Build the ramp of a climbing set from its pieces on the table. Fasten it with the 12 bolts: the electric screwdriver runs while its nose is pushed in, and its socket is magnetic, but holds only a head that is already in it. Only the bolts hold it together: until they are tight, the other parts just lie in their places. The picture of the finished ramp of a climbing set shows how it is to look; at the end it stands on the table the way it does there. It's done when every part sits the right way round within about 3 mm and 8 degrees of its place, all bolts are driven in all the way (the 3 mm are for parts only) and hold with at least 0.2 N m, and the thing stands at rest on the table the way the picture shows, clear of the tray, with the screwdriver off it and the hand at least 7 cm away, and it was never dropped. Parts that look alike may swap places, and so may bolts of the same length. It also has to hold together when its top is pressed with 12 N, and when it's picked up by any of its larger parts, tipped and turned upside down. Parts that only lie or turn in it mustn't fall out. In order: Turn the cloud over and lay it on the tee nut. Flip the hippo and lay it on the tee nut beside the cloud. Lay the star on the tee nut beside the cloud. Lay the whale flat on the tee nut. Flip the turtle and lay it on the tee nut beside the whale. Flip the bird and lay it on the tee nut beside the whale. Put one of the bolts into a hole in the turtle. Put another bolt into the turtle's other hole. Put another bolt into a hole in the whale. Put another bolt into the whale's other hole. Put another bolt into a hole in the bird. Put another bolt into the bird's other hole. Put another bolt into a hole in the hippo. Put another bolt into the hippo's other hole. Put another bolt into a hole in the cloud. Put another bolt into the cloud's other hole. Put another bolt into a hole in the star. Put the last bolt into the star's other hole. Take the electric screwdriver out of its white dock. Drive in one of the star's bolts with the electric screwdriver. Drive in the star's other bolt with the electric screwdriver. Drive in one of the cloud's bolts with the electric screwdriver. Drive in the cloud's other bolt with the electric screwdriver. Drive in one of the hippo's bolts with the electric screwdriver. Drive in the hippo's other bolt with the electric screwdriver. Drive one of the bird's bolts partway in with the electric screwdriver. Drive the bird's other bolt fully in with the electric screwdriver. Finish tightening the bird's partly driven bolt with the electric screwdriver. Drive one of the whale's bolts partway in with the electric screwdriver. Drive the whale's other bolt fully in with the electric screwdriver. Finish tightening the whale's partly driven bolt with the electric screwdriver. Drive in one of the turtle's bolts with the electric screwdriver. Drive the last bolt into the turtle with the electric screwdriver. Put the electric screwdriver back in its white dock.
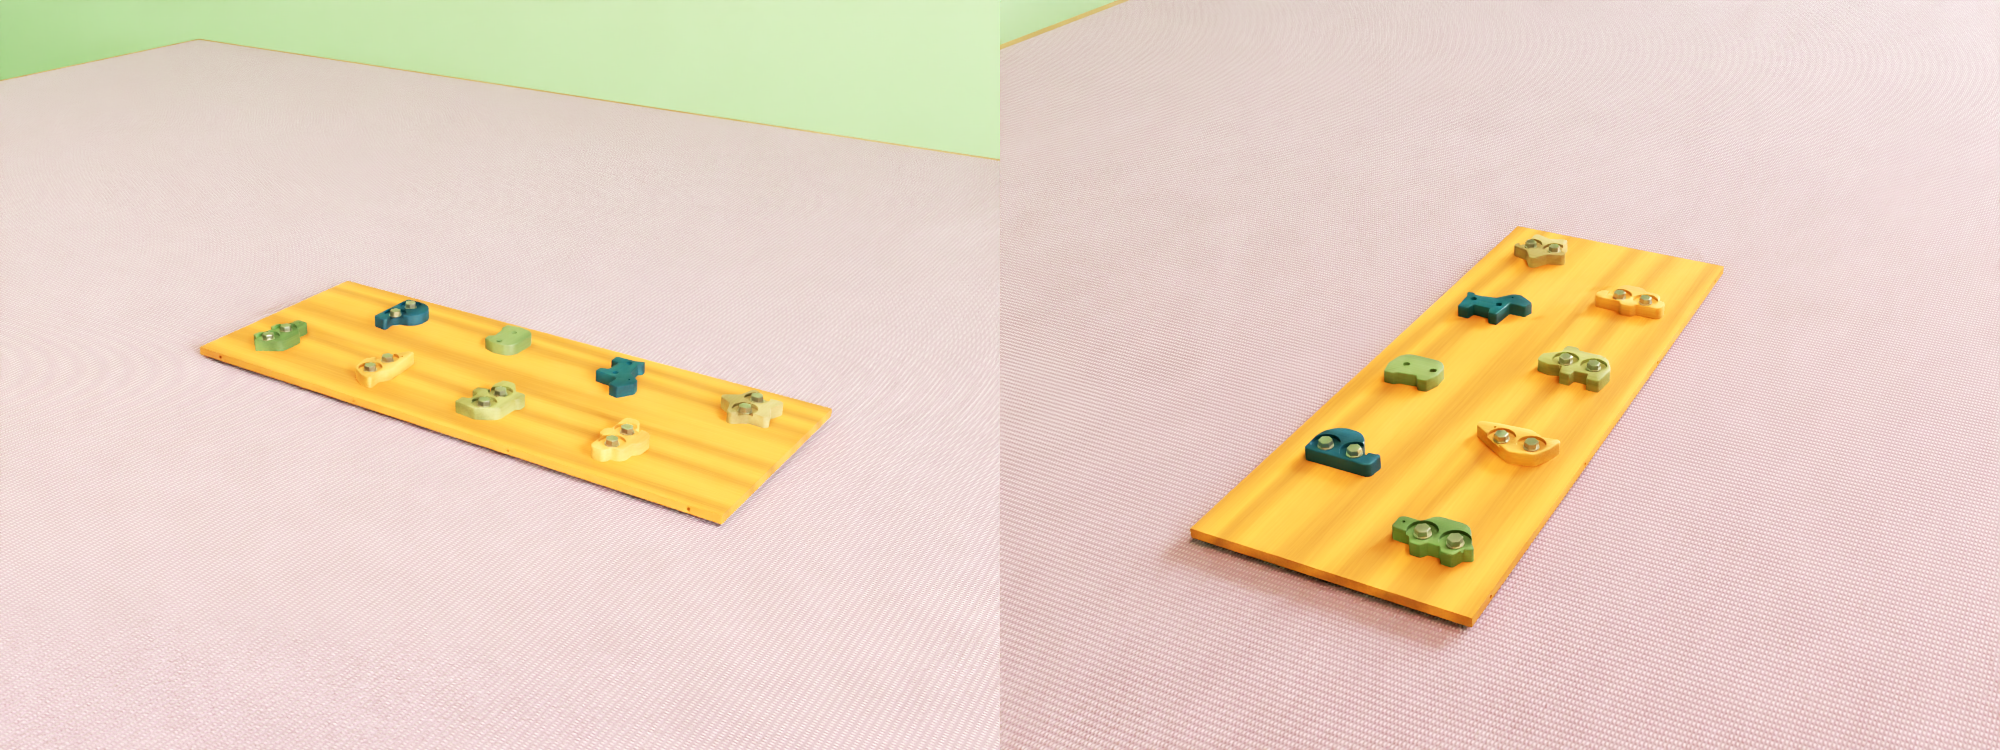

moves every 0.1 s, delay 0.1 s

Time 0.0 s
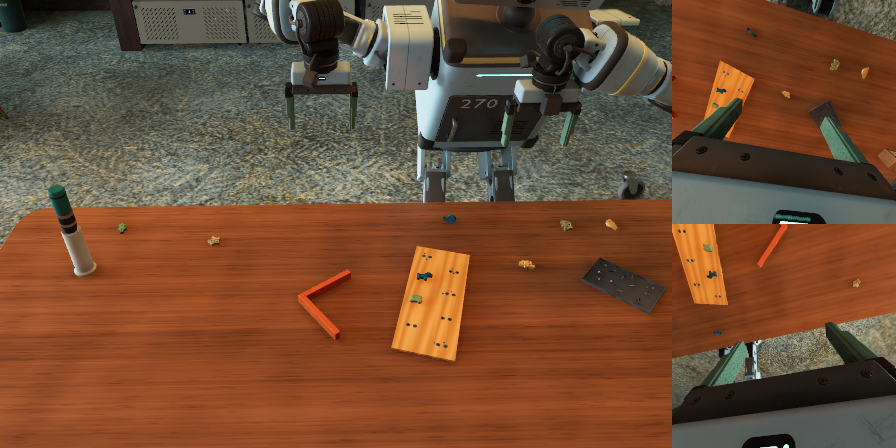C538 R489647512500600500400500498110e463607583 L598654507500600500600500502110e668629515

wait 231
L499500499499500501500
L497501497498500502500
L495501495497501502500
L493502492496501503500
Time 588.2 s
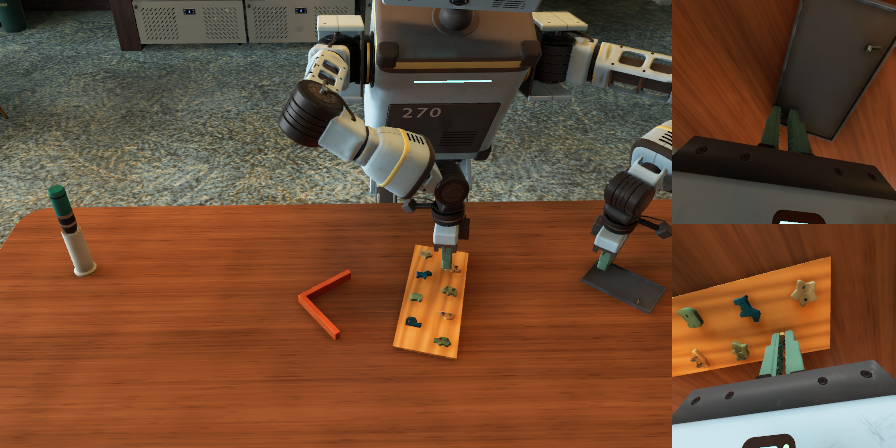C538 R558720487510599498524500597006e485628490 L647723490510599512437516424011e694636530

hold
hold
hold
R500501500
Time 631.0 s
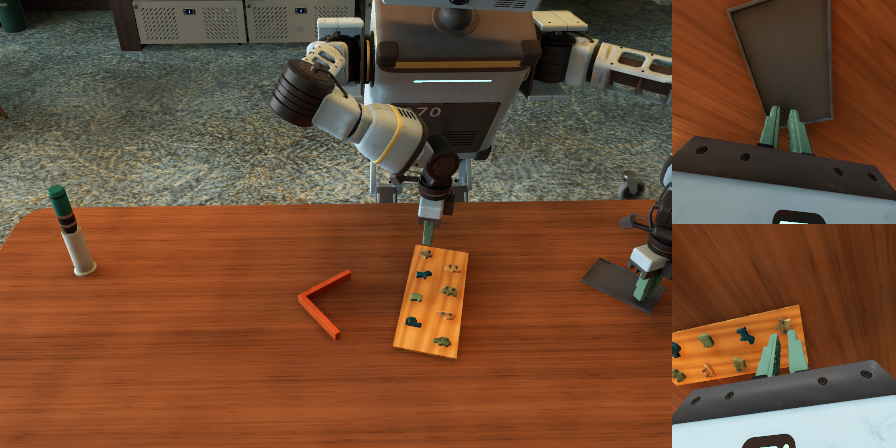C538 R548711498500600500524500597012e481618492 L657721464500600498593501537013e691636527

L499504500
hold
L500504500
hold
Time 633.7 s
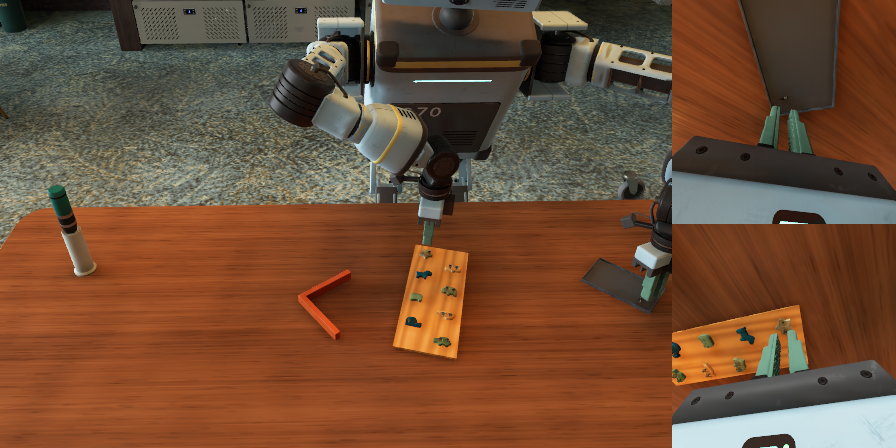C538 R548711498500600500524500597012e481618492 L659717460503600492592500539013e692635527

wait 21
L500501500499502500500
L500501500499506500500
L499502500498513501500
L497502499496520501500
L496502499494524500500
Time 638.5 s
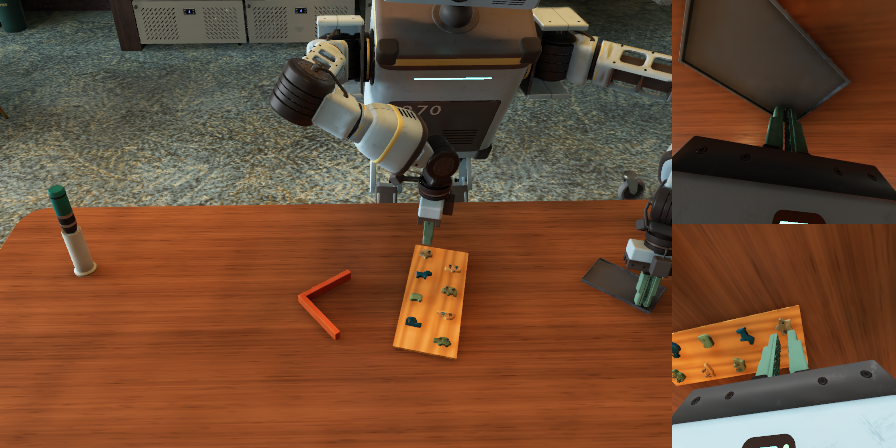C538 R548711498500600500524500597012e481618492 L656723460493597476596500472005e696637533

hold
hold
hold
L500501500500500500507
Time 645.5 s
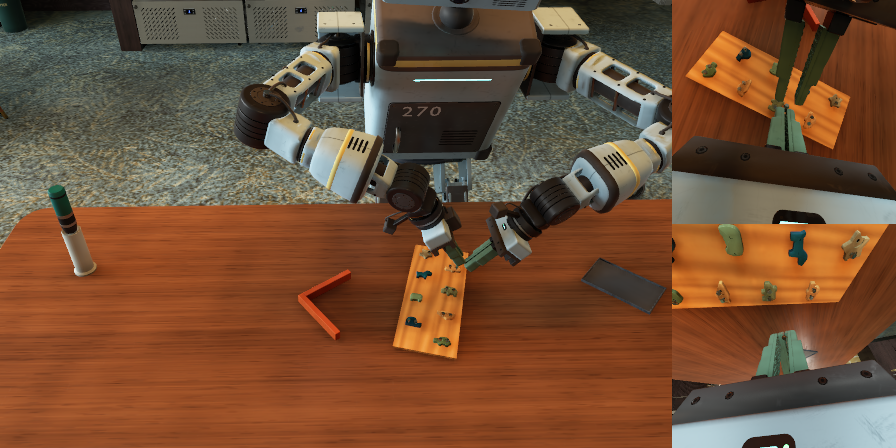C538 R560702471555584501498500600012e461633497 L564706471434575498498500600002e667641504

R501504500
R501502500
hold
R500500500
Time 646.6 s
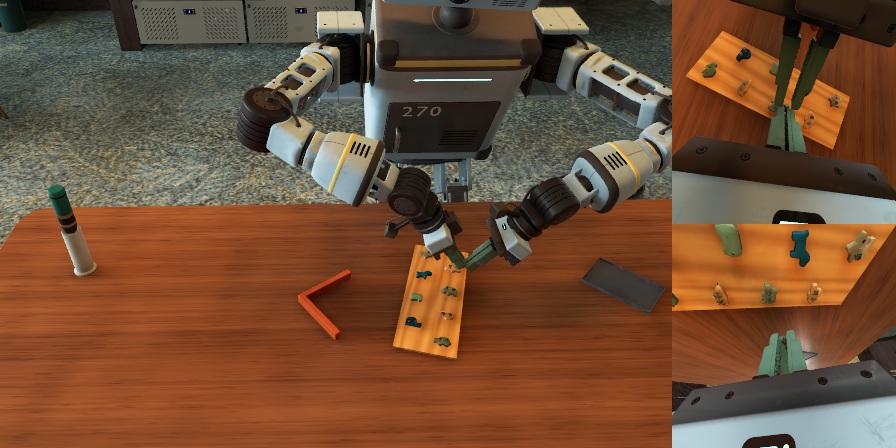C538 R561704471555584501498500600007e462634497 L564706471434575499498500600002e667641504

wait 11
L500500500500500500515
L500500500500500500508
hold
hold
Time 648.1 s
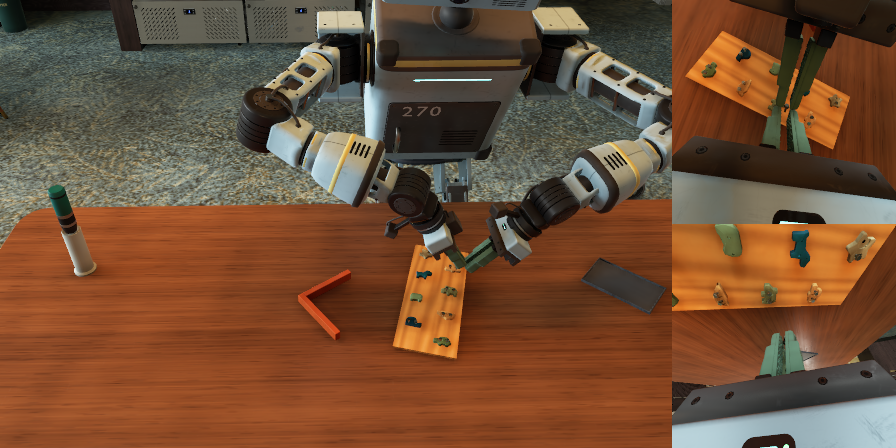C538 R561704471555584501498500600006e462634497 L564706471434575499498500600015e667641504

hold
R499499500 L501500500
R498496500 L504500500
R496492501500501500500 L509500500
R492491505500502502500 L515500500e510497507
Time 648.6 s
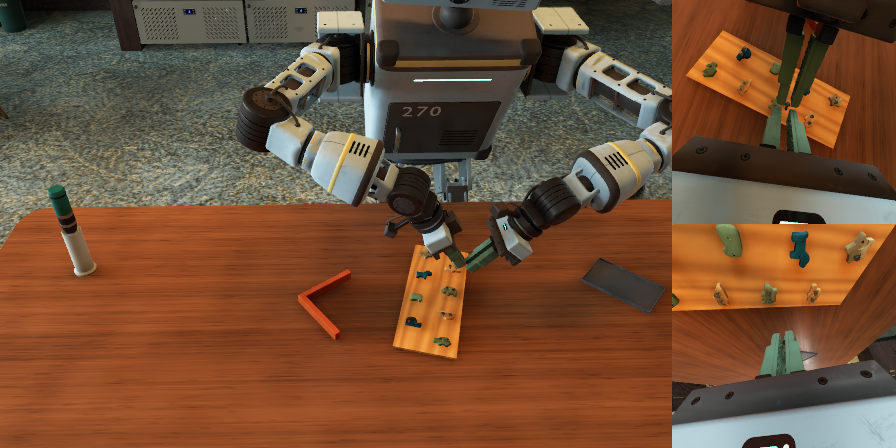C538 R561704471555584501498500600006e462634497 L565706471434575498498500600010e667641504

R487493513501503506500 L523499500501499499500
R483499524502505511500 L530496498502498498500
R479507535503508515500e502473502 L537494495502497496500
R477510541502510517500 L542493493503497495500
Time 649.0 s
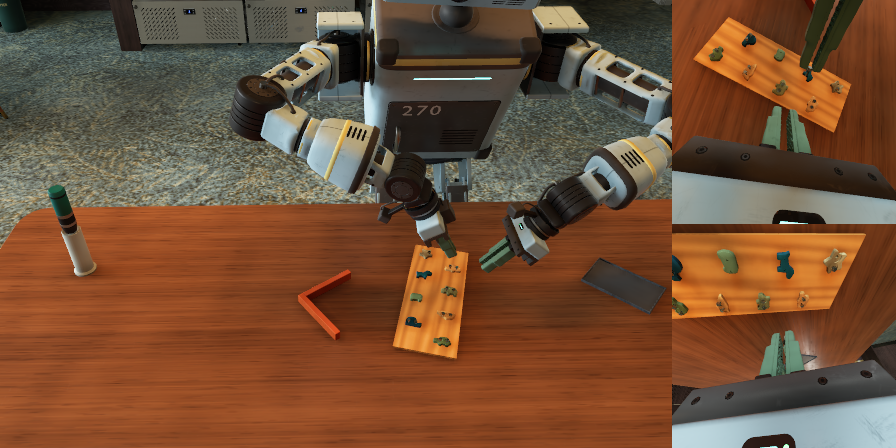C538 R555701477548588500503498600006e459628498 L574706471436576499496499600010e674640508

R476512542501511518500 L544493493503497495500
R478514538501510517500 L545493493503496494500
R484516528501508514500 L546492492503496494500
R490518518501506509500 L545492492503496494500
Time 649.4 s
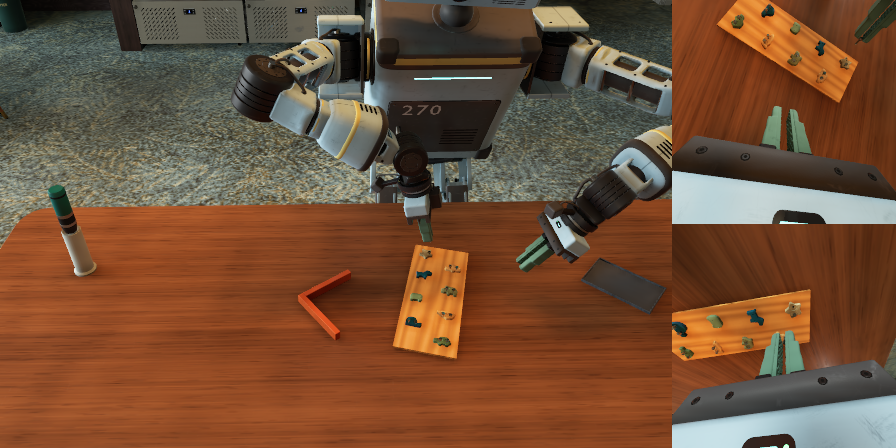C538 R546706495524597496518499598006e463619498 L593702468442581498491496599010e682637516

R495515509500503504500 L543492493503496495500e512490514
R498510503500501502500 L536493494503496495500
L526495496502497496500
R500501500 L516498497
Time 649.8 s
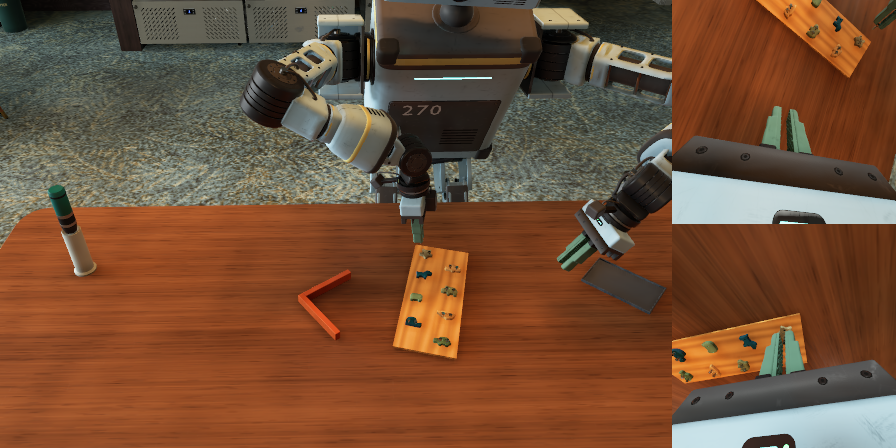C538 R543712500515599496524500597006e467621496 L612699464448586499484492598010e688634523

hold
hold
hold
hold
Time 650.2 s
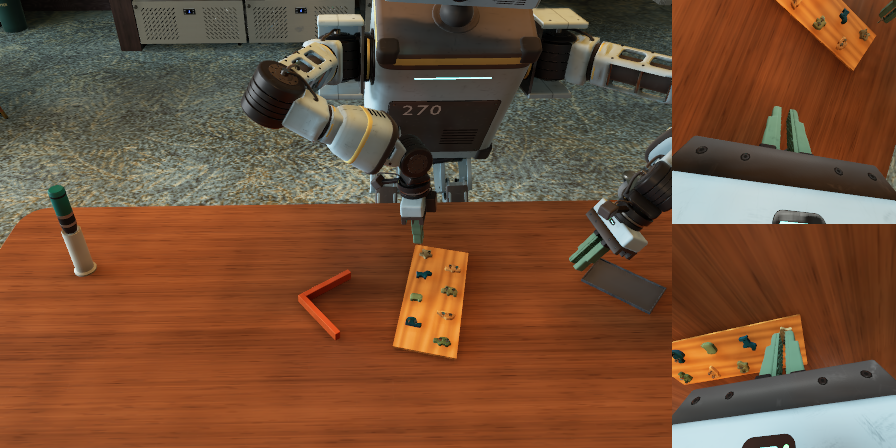C538 R543712500515599496524500597006e467621496 L616698463450587498483492598010e689633524

hold
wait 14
R500502500
R502505500
R503508499e505503498
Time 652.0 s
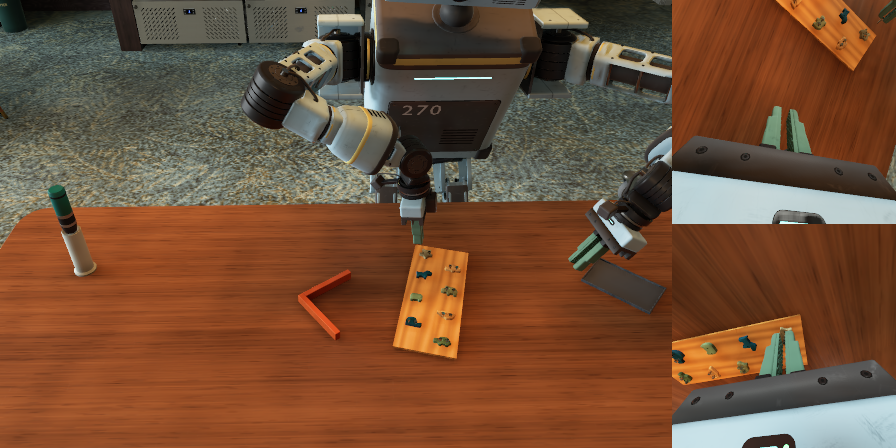C538 R543713500515599496524500597006e467621496 L616698464450587499483492598010e689633524

R504511498 Le500500500
R503512498e505506497 L500500499500500500500
R501511501
R502503498
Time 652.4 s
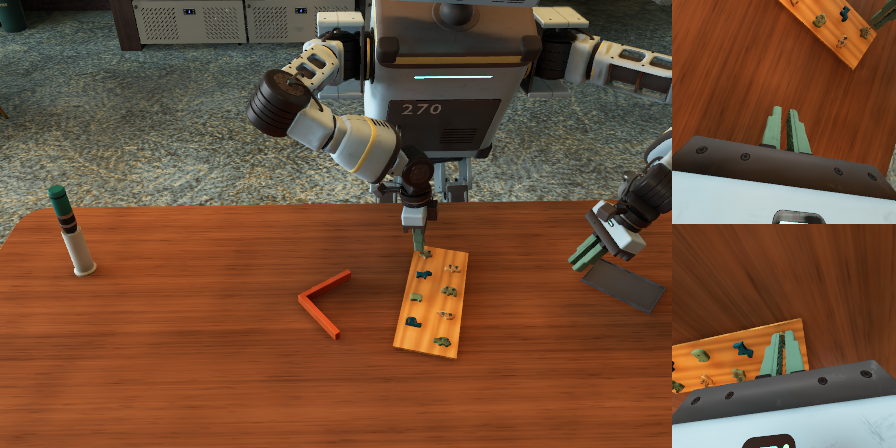C538 R544717499515599496524500597006e470625494 L616698463450587499483492598010e689633524

R500505501
R500502500 L500500500
R500502500
hold
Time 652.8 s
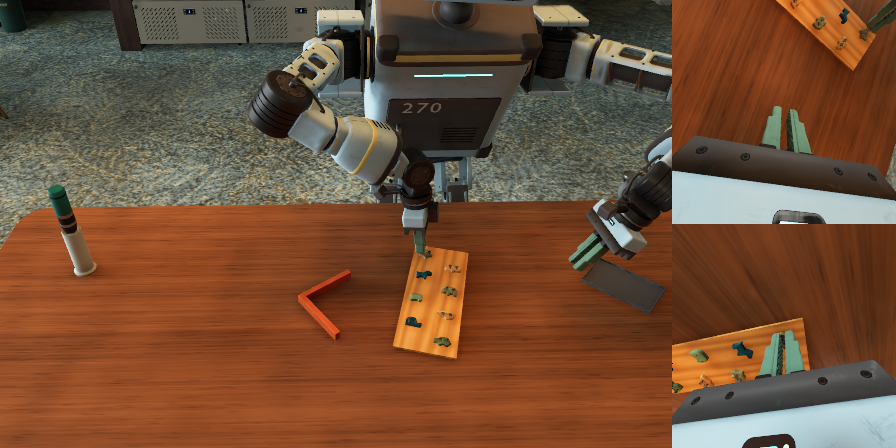C538 R545719499515599496524500597006e470625494 L616698464450587499483492598010e689632524

R499501500
hold
hold
hold
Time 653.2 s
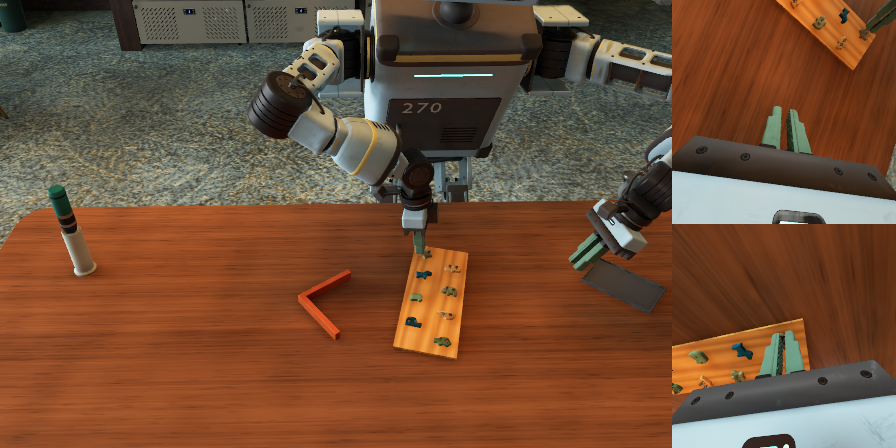C538 R544719499515599496524500597006e470625494 L616698464450587499483492598010e689632524

hold
hold
hold
hold
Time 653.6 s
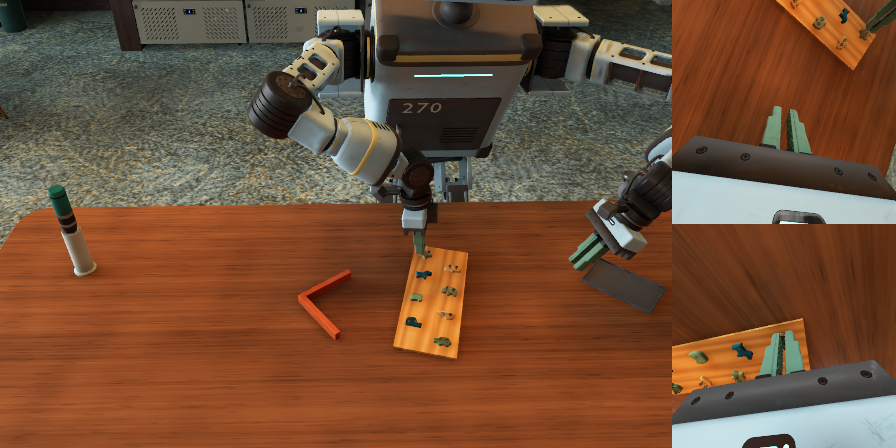C538 R544719499515599496524500597006e470625494 L616698464450587499483492598010e689632524

hold
R500501500
R500502500
R500502500
R500502500
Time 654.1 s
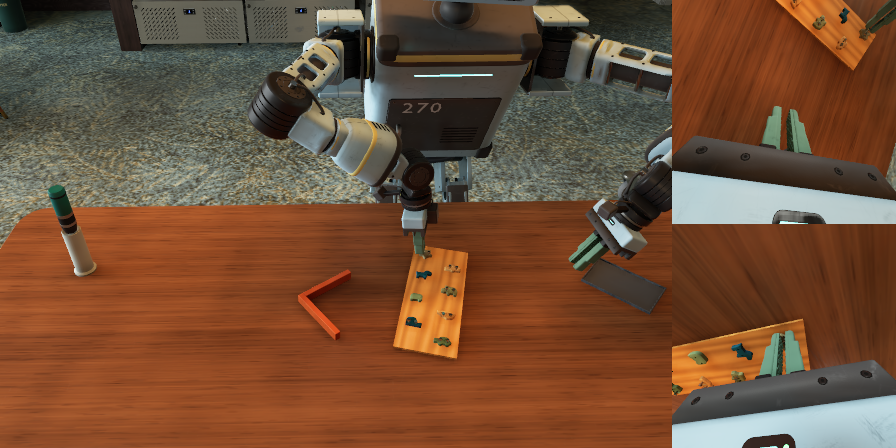C538 R544720499515599496524500597006e470626494 L616698464450587499483492598010e689632524

hold
hold
hold
hold
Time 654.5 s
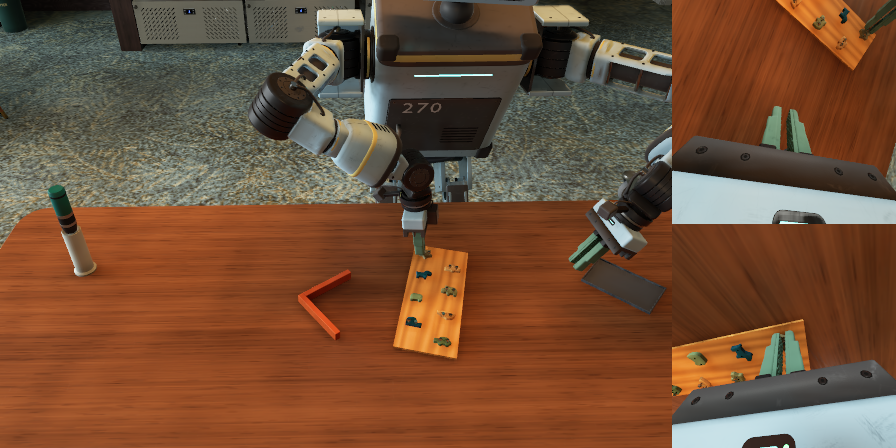C538 R544720499515599496524500597006e470626494 L616698464450587499483492598010e689632524

hold
hold
R500500500500500500514
R500500500500500500506
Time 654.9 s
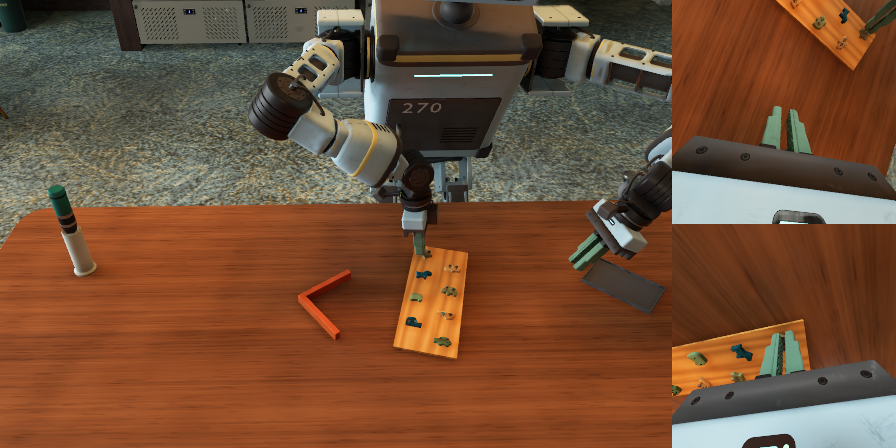C538 R545720499515599496524500597006e470626494 L616698464450587499483492598010e689632524

hold
hold
R500500500
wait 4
R500497500
R500495500
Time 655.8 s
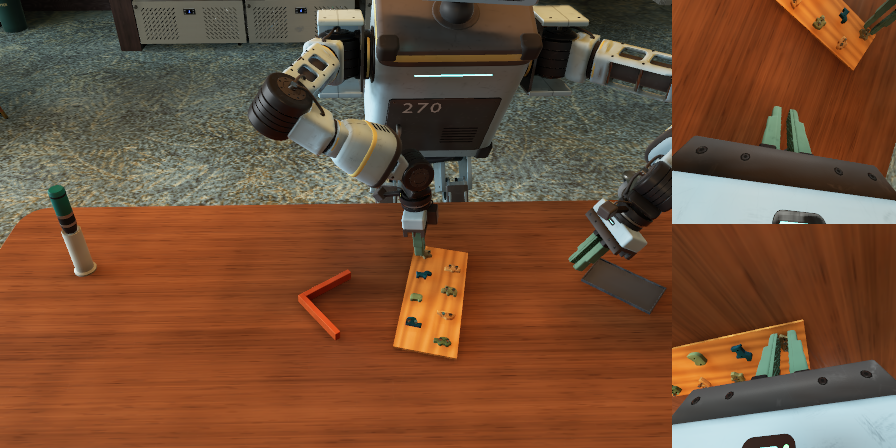C538 R544720499515599496524500597012e470626494 L616698464450587499483492598010e689632524

R500495500
R500496500
R501497500
hold
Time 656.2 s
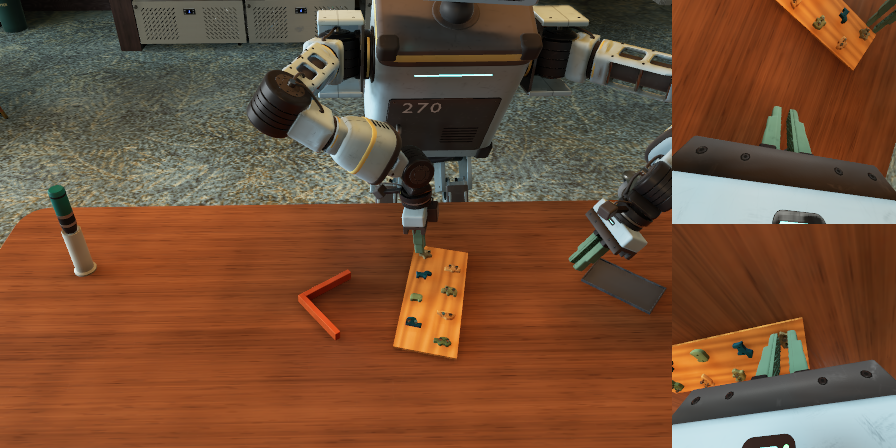C538 R544718499515599496524500597012e470625494 L616698464450587499483492598010e689632524

R500500500
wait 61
R500499500
R500490500
R500478500
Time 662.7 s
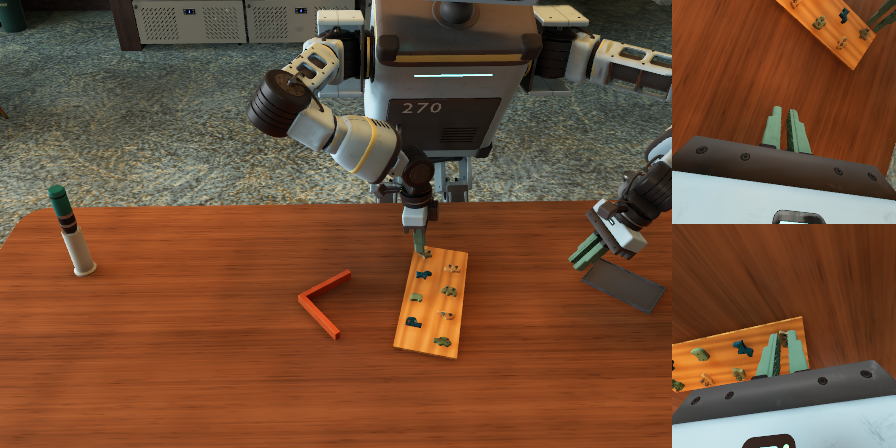C538 R545718499515599496524500597012e470625494 L616698464450587499483492598010e689632524

R500481500
hold
R500499500
hold
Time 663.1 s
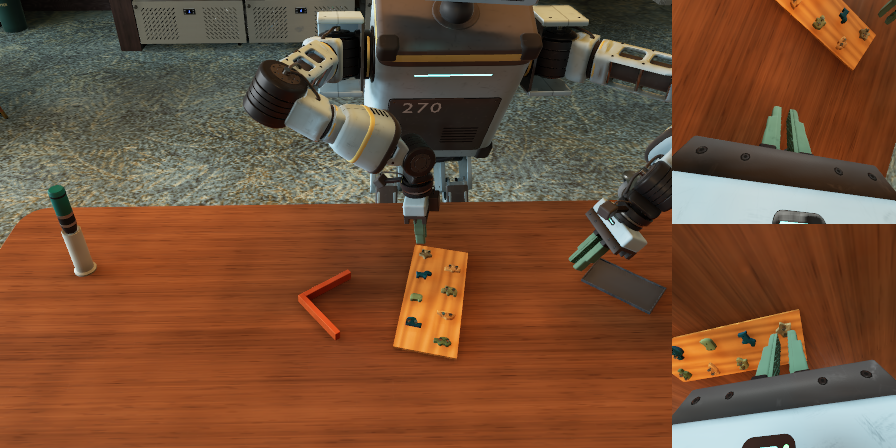C538 R544711499515599496524500597012e468621496 L616698464450587499483492598010e689632524

hold
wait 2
B500498500
B500492500
B501484500
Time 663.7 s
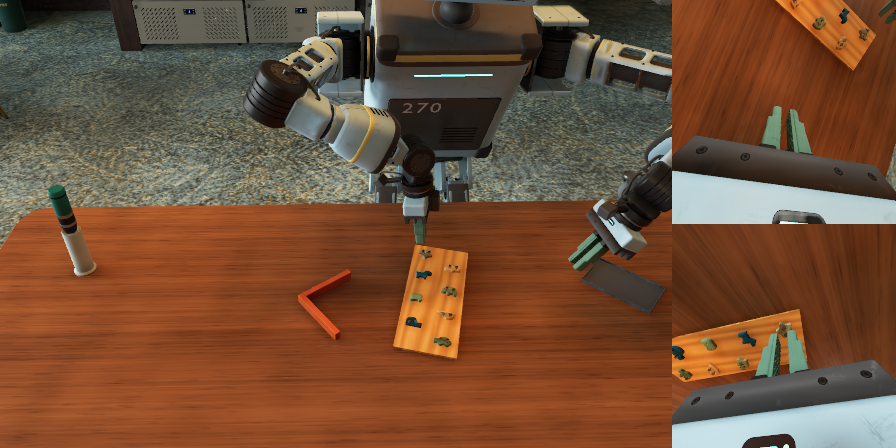C538 R544711499515599496524500597012e468620496 L615698464450587499483492598010e689632524

B501476500
B501471500
B501470500
B501473500
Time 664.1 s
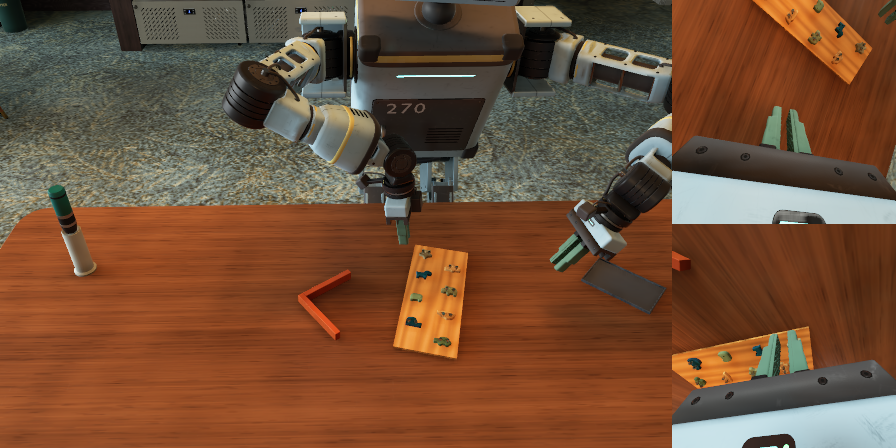C538 R533711499515599496524500597012e459620495 L604698463450587499483492598010e679632523

B501478500
B501484500
hold
hold
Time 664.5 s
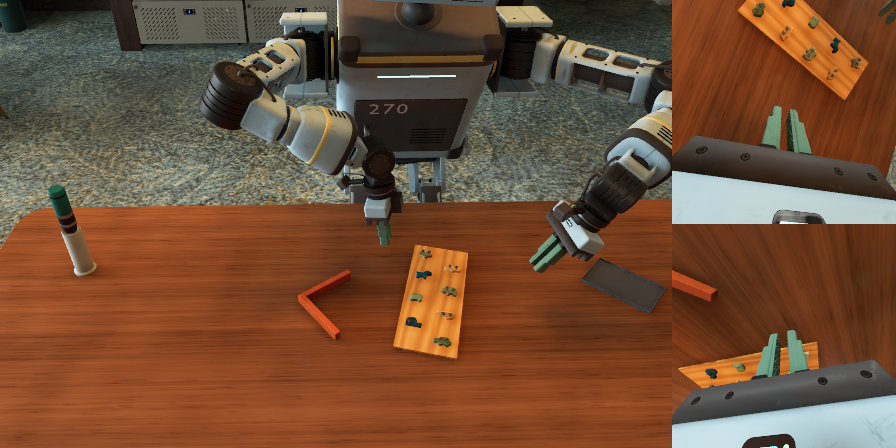C538 R524711498515599496524500597012e449620494 L595698462450587499483492598010e669632522

hold
hold
hold
hold
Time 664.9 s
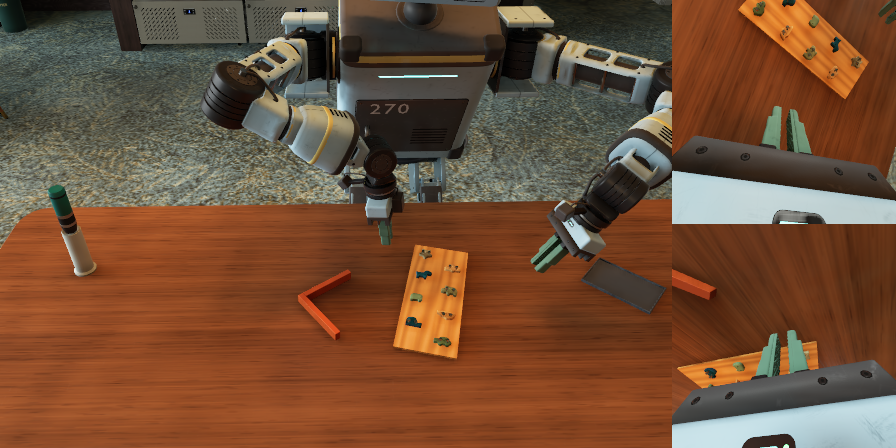C538 R525711498515599496524500597012e449620494 L596698462450587499483492598010e669632522

hold
hold
hold
hold
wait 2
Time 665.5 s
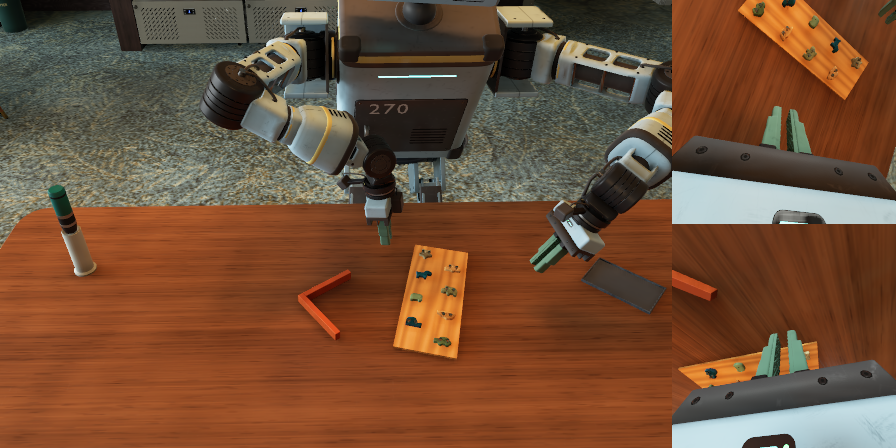C538 R525711498515599496524500597012e448620494 L596698462450587499483492598010e669632522

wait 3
R500500500500500500540
R496498500500499500540
R488496500499498501540
R476492500498496502533
R465488500498494503500
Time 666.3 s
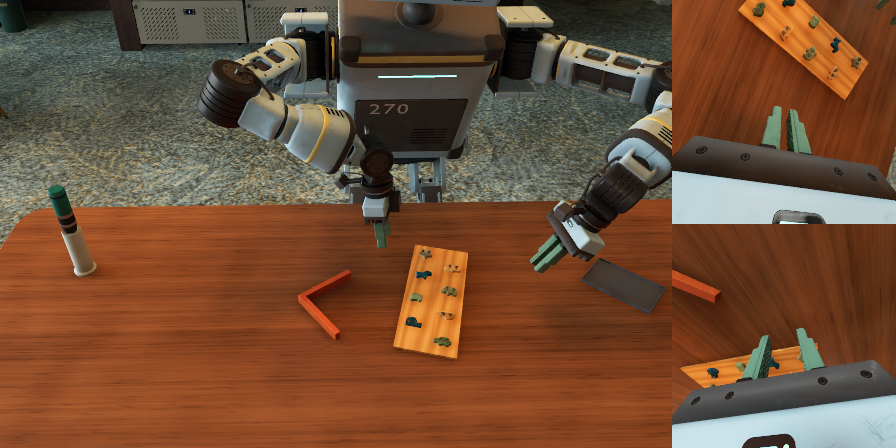C538 R522710498515599496523501597043e446620495 L596698462450587499483492598010e669632522

R456485499497493505500e464483522
R452483500497493505500
R451482500497492505500e453497534
R451483499498492505500e450510539
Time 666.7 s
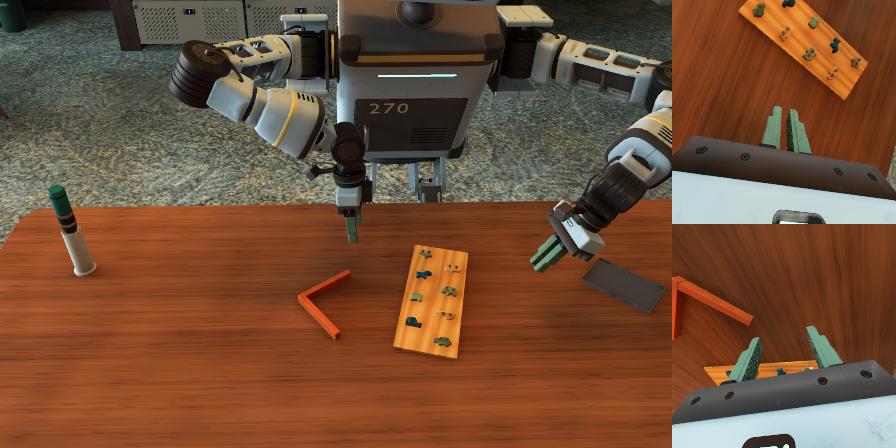C538 R504704498510599492513506599062e431614505 L596698462450587499483492598010e669632522

R451482499498492506500
R452481500498492506500e460508544
R454482501498492505500e463515546
R453483500498492506500
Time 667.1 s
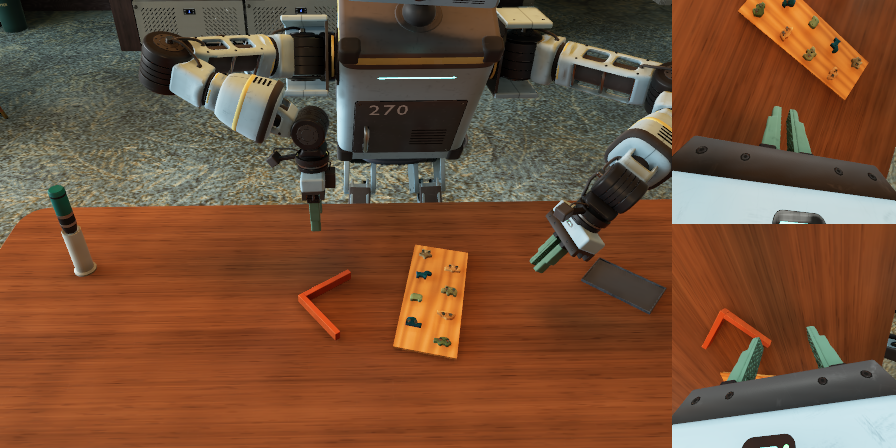C538 R483696498503599489500511599062e411617524 L596698462450587499483492598010e669633522

R452482498498492506500
R452482498498492506500e477520548
R451481498498492506500 Le500500500
R451481498498492506500
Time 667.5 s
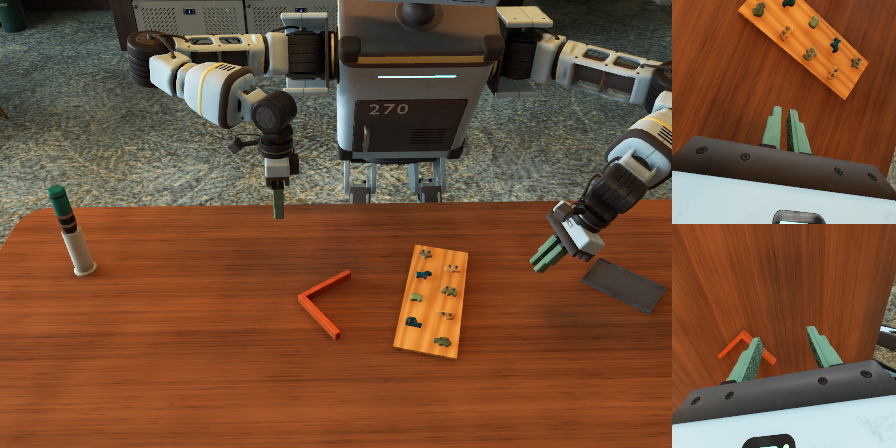C538 R463688498497599486487513598062e399625545 L596699462450587499483492598010e669633522

R451480497498492506500
R451483497499493507500
R450481496499493507500
R451482497499492507500
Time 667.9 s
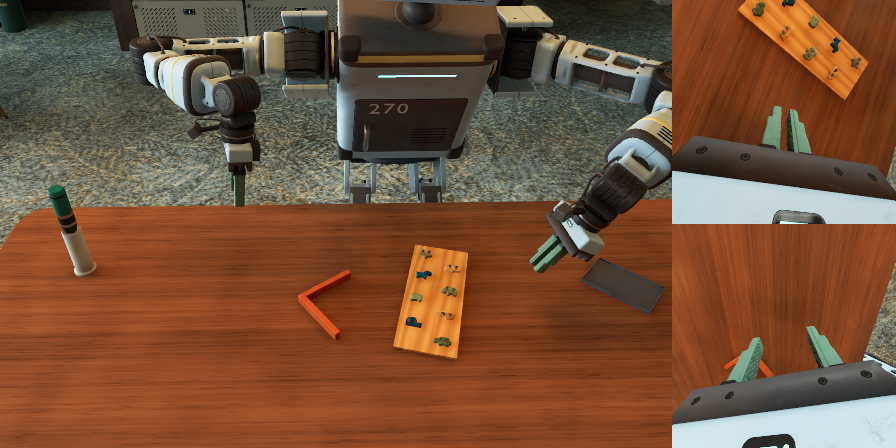C538 R442680497491598483474514595062e394633563 L596698462450587499483492598010e669632522

R451482499499492506500
R450482500499492506500e500506524
R451482499499493507500
R451482499499493507500
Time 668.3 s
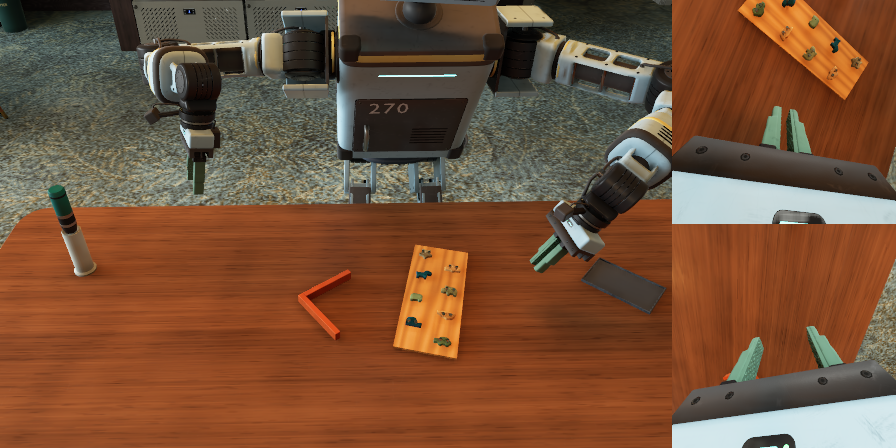C538 R420672497485597480461513591062e394639574 L596698462450587499483492598010e669632522

R451483499499493506500
R451482500499492507500
R452482500500492507500
R451481499500493507500
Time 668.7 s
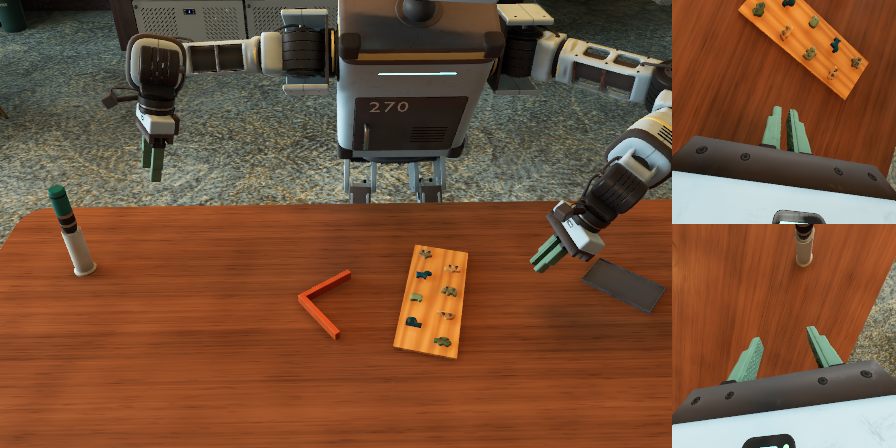C538 R402665497479595477451510587062e395640580 L596698462450587499483492598010e669632522

R451480498500493507500
R451480498500492507500
R454485497500493507500
R459492497500494506500
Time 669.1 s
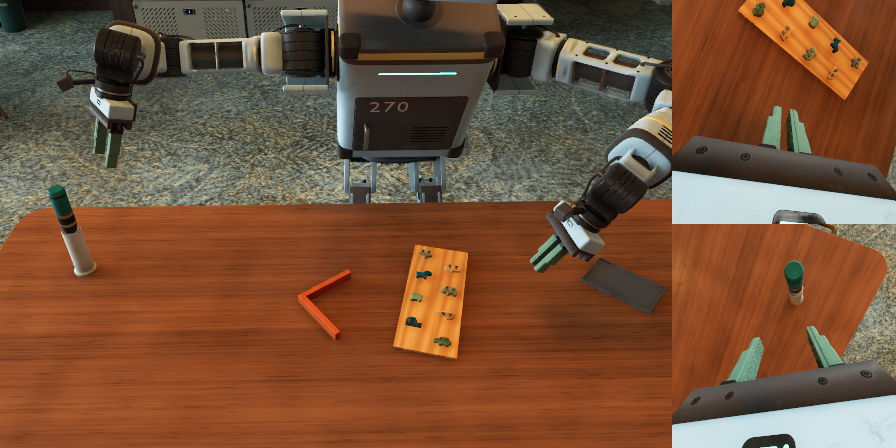C538 R377656497472592474439504579062e395639581 L596698462450587499483492598010e669632522

R468503495500496504500
R478514493499498503500e500503498
R487518493
R493515495
